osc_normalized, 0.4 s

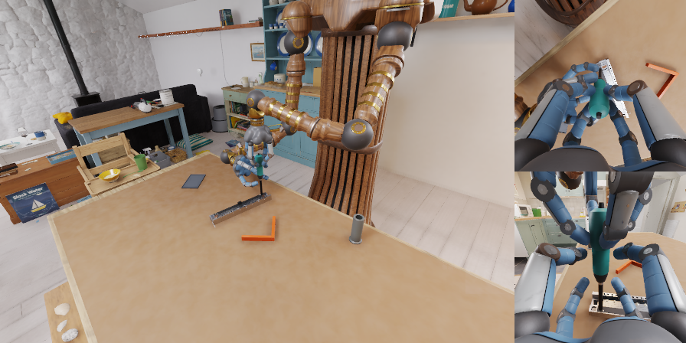R 538 -107 137, 9 100 0, 70 -6 -71, 73, tips 0 -46 179, 46 0 179, 0 46 179, -46 -1 178. L 539 -102 208, 0 -1 -100, -19 98 -2, 29, tips 0 22 178, 24 -1 178, -1 -27 178, -24 1 178. Base. Camera 1251 656 737, -59 -64 -49, -71 70 -7

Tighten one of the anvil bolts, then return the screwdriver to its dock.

[-0.025, -0.246, -0.001, 0.000, 0.000, 0.000, 0.19, 0.000, -0.024, 0.001, 0.019, 0.000, 0.000, 0.000, 0.020, 0.000, -0.024, 0.003, 0.000, 0.000, 0.000, 0.000, 0.000, 0.000, 0.000, 0.86, 0.000, 0.000, 0.000, 0.000, 0.000, 0.000, 0.000, 0.000, 0.000, 0.000, 0.000, 0.000, 0.000, 0.000, 0.000]
